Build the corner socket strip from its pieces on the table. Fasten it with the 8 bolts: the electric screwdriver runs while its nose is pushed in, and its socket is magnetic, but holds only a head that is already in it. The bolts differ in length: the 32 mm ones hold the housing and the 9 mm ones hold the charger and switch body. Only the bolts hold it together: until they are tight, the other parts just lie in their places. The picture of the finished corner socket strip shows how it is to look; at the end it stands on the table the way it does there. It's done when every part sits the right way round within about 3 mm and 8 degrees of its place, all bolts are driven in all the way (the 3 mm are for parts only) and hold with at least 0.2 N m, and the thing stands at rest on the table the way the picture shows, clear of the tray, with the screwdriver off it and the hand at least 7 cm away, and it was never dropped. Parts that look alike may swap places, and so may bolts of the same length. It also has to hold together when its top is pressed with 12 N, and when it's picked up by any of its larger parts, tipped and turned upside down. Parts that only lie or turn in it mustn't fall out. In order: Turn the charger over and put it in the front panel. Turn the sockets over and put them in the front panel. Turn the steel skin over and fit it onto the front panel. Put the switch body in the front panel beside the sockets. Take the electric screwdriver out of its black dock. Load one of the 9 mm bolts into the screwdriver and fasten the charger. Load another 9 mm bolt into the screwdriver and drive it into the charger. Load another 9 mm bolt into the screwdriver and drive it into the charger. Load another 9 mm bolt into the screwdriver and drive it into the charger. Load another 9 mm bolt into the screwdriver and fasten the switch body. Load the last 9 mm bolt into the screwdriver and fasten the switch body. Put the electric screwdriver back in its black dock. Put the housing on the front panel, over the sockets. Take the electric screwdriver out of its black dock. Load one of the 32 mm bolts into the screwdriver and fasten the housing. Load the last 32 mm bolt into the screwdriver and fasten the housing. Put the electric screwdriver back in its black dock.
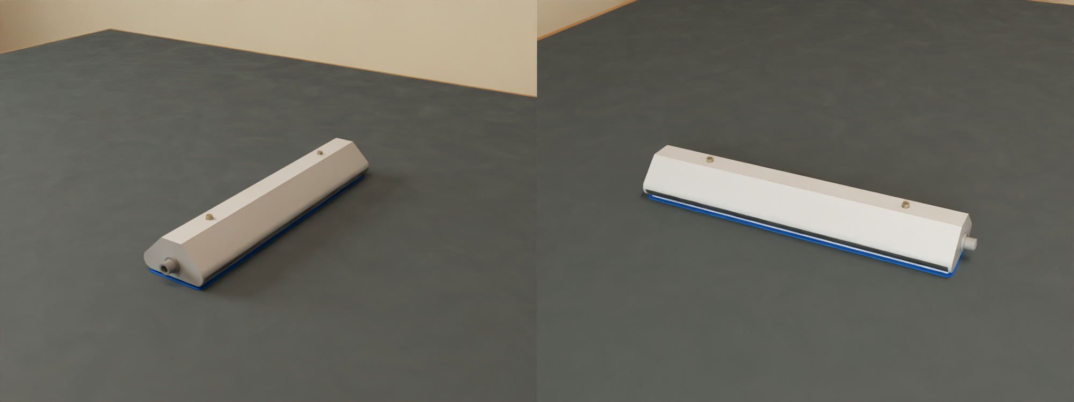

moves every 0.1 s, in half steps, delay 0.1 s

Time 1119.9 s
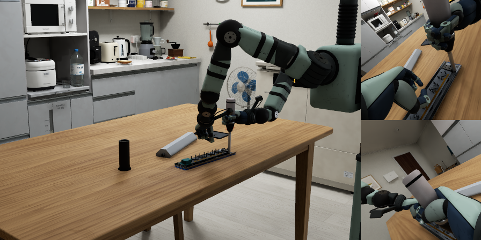C513 R547598691464500407407497536000t512542599i518542602m504530598r490536599e623557756 L530620684528595513542500409002t514471591i515450592m505463562r491466556e542513630

hold
hold
hold
R503506499
hold
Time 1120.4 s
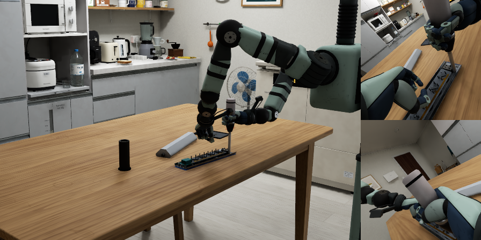C513 R547598691464500407407497536000t512542599i518542602m504530598r490536599e623557756 L530620684528595513542500409002t514471591i515450592m505463562r491466556e542513630

R504506500
hold
hold
hold
hold
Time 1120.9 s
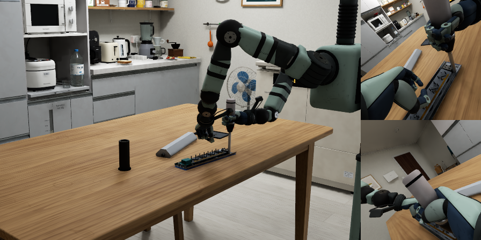C513 R547598691464500407407497536000t512542599i518542602m504530598r490536599e623557756 L530620684528595513542500409002t514471591i515450592m505463562r491466556e542513630

R503506499
hold
hold
hold
hold
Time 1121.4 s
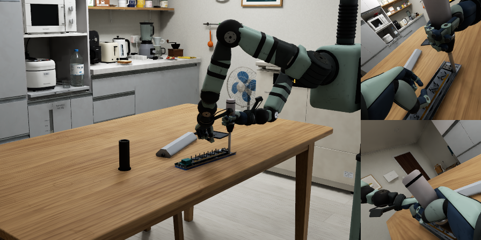C513 R547599691464500407407497536000t512542599i518542603m504530598r490536599e623557756 L530620684528595513542500409002t514471591i515450592m505463562r491466556e542513630

hold
hold
hold
Re494506490
hold
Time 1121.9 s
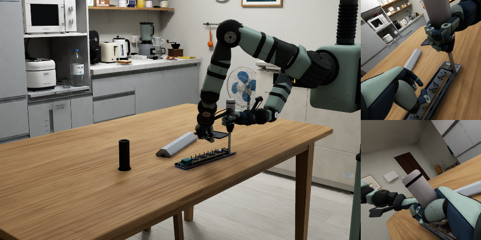C513 R547599691464500407407497536000t512542599i518542603m504530598r490536599e623557756 L530620684528595513542500409002t514471591i515450592m505463562r491466556e542513630

R504500500
R503496502
R503492502
R504490500
R504490500
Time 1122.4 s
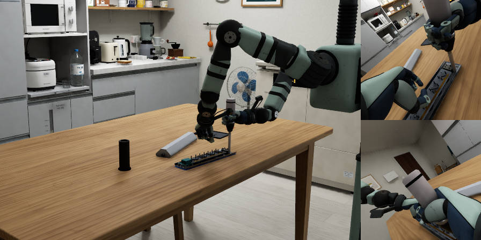C513 R547598691464500407407497536000t512542599i518542602m504530598r490536599e623556756 L530620684528595513542500409002t514471591i515450592m505463562r491466556e542513630

R503486499
R503484499
R503484499
R504492500500500500500
hold
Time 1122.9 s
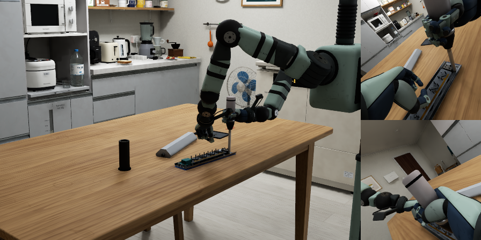C513 R547596691464499407407497536000t512542599i518542602m504530598r490537599e623554756 L530620684528595513542500409002t514471591i515450592m505463562r491466556e542513630

hold
R503496499
R503496499
hold
hold
hold
hold
hold
hold
hold
hold
hold
hold
hold
hold
hold
hold
hold
hold
hold
hold
hold
hold
hold
Rm500498498
hold
hold
Rm500498499
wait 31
R503494499 L503496499
R503482499 L503492499
